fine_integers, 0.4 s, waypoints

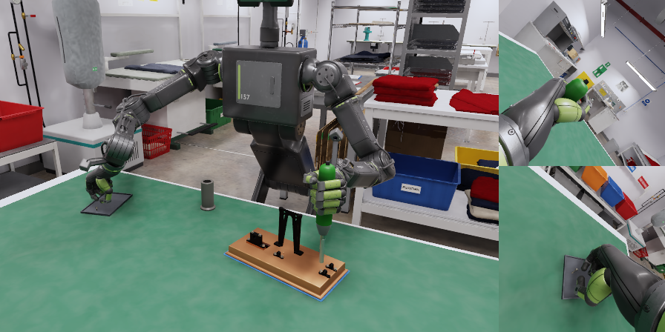R 515 -321 26, 0 0 -100, -13 -99 0, 3, tips 17 34 106, 18 60 108, 6 43 74, -10 41 66, -22 39 60. L 597 340 245, 85 -52 7, -51 -85 -13, 0, tips 35 -63 103, 20 -36 70, 6 -35 69, -9 -31 65, -22 -30 63. Base. Camera 1270 567 562, -83 -42 -36, -46 89 1
51543,-32095,2560,31325,-2004,-36,328,1738,3367,10608,1822,6041,10754,639,4348,7429,-970,4063,6572,-2168,3913,5962,59685,33966,24489,18494,-6524,20493,0,3541,-6321,10280,1980,-3608,6959,563,-3458,6930,-894,-3089,6484,-2159,-2963,6290,0,0,0

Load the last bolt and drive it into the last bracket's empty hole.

51422,-32497,2573,31430,-626,43,674,1738,3167,10608,1722,6241,10754,634,4361,7410,-1005,4100,6511,-2151,3905,5962,59684,33943,24540,18563,-6555,20439,0,3426,-6551,10121,2077,-4405,5563,520,-4565,5842,-1039,-4383,5381,-2156,-3964,4790,5,-6,-1
